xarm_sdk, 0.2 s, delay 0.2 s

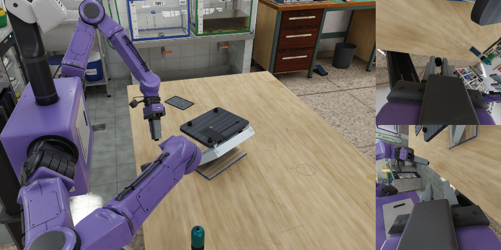R 389 -135 259, 0 80 -60, 45 -53 -72, 30. L 368 124 150, -1 -59 -80, 38 -75 55, 18. Base. Camera 292 -844 827, 17 82 -55, 98 -22 -1
right.set_servo_cartesian([389.4, -134.8, 258.8, -129.8, -21.2, 17.0])
right.set_gripper_position(269)
left.set_servo_cartesian([367.8, 123.7, 150.1, 145.7, 13.4, 18.0])
left.set_gripper_position(160)
base.move(0.0, 0.0, 0.0)

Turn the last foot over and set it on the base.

right.set_servo_cartesian([385.8, -55.1, 259.7, -99.8, -40.8, 6.1])
left.set_servo_cartesian([378.8, 50.2, 219.6, 114.7, 34.5, 14.2])
left.set_gripper_position(105)
